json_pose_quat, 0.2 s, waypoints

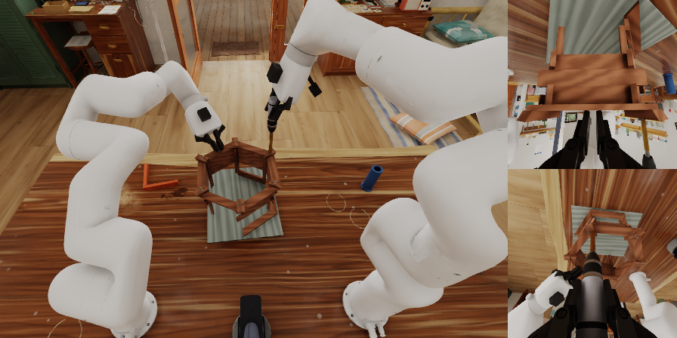R 497 -82 373, -5 35 -94, -98 -17 -1, 29. L 533 102 200, -69 -47 -54, 56 -83 1, 10. Camera -84 -3 804, 64 -2 -77, -4 -100 0
{"right": {"position": [0.497, -0.082, 0.373], "rotation": [0.120, -0.755, 0.631, 0.131], "gripper": 0.029}, "left": {"position": [0.533, 0.102, 0.200], "rotation": [0.143, 0.842, 0.253, -0.455], "gripper": 0.010}}

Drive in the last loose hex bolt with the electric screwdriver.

{"right": {"position": [0.497, -0.082, 0.363], "rotation": [0.119, -0.758, 0.628, 0.133], "gripper": 0.000}, "left": {"position": [0.532, 0.103, 0.194], "rotation": [0.139, 0.841, 0.256, -0.455], "gripper": 0.011}}
